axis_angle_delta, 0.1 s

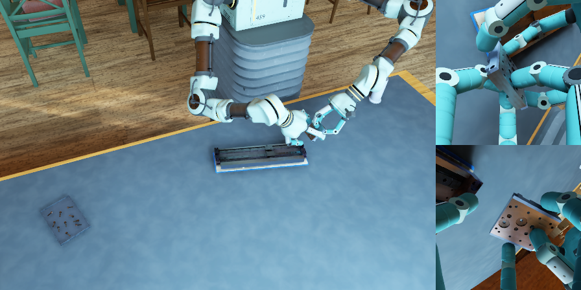R 492 -22 76, -1 71 -70, 1 70 71, 75, tips 0 -44 146, 40 23 147, -40 23 147. L 490 2 90, 0 -72 -70, 0 -70 72, 1, tips 0 11 130, 5 -5 129, -6 -5 129. Base. Camera 1215 -636 986, -63 24 -73, 36 93 0

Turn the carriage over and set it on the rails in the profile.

right position: 0.0 0.0 0.0; gripper: 6.7; thumb: 0.0 0.5 0.0; index: -0.5 -0.3 0.0; middle: 0.6 -0.4 0.0
left position: 0.0 0.0 0.0; gripper: 0.0; thumb: 0.0 -1.1 -0.8; index: -0.9 0.7 -0.9; middle: 0.8 1.2 -1.1
base: 0.0 0.0 0.0
